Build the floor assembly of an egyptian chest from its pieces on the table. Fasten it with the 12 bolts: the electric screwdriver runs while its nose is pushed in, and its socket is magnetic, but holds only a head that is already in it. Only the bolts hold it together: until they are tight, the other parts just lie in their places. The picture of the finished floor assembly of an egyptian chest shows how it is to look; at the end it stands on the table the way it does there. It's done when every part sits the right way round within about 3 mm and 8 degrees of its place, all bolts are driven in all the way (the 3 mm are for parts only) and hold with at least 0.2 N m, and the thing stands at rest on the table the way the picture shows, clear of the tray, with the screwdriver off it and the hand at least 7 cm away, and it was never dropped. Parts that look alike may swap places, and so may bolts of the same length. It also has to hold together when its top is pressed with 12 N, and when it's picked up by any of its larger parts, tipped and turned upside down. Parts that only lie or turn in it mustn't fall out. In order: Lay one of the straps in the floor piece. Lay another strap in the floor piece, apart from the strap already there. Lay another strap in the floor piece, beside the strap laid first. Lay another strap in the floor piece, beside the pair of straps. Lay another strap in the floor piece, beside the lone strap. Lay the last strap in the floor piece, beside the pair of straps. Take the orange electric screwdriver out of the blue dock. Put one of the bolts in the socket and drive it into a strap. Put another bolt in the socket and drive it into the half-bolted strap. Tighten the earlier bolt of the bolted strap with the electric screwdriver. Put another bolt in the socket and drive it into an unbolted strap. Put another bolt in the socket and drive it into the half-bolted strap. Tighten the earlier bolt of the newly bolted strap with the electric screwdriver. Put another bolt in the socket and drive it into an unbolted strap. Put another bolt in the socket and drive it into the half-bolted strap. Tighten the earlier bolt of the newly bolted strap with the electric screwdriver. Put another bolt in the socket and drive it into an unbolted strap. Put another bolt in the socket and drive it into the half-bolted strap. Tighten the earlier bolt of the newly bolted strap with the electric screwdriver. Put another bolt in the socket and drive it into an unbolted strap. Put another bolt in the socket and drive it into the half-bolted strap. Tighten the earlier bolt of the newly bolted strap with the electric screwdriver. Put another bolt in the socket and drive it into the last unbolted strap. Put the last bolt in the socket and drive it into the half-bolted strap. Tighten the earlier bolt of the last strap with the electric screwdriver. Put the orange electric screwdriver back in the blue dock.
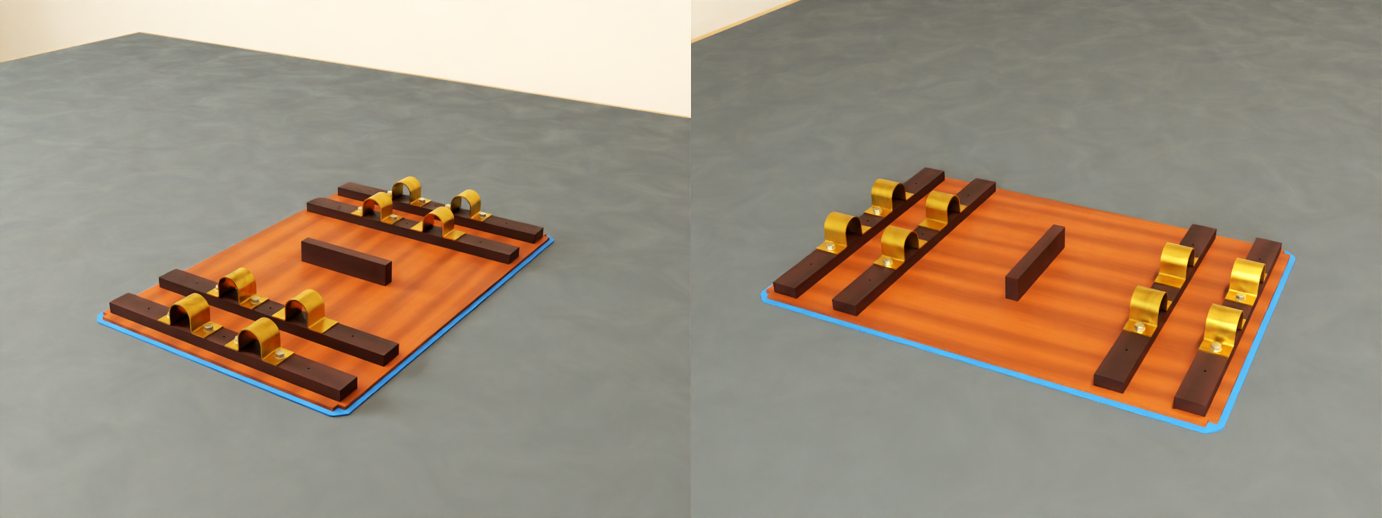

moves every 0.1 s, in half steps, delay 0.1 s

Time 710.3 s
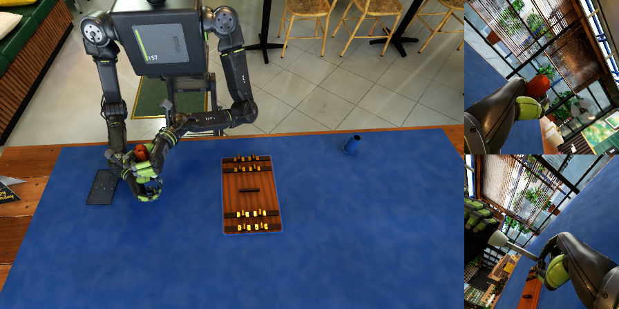C557 R439675329600494495495501400000t518539606i520551608m507545563r490542557l478541552e369684427 L424631324411492454454512588000t535436602i520463568m506464568r491468564l478470562e508672409

L498496510499516499500
hold
L501498501500502500500
L501498499500492500500l499490485e489506503
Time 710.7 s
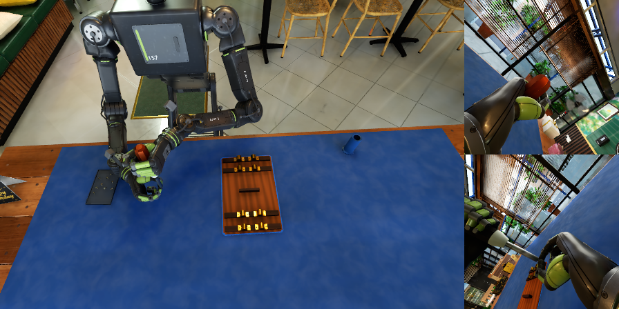C557 R439675329600494495495501400000t518539606i520551608m507545563r490542557l478541552e369684427 L423631325408492461460513591000t535436602i520463568m505464568r491468564l478470562e513670408

L504498496500480500500m500490490
L504496496500476500500
L503498494500480500500
L501498499500492500500
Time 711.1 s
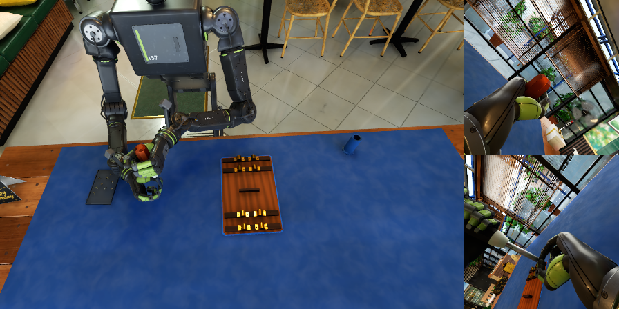C557 R439675329600494495495501400000t518539606i520551608m507545563r490542557l478541552e369684427 L424631323415491448448513584000t535436602i520463568m505464568r491468564l478470562e505674410

L500498503501504499500r499488489e512494492
L500494506500510500500
L498494507499512499500
L498492507499510499500
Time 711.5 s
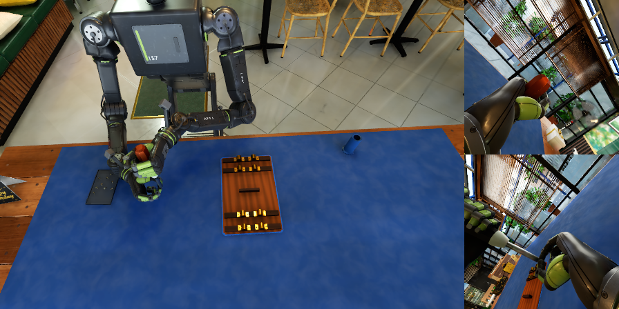C557 R439675329600494495495501400000t518539606i520551608m507545563r490542557l478541552e369684427 L424631324413491452451512586000t535436602i520463568m505464568r491468564l478470562e507673409

L498490504l500489484
L500486503
L500482503
L500482503e507486487
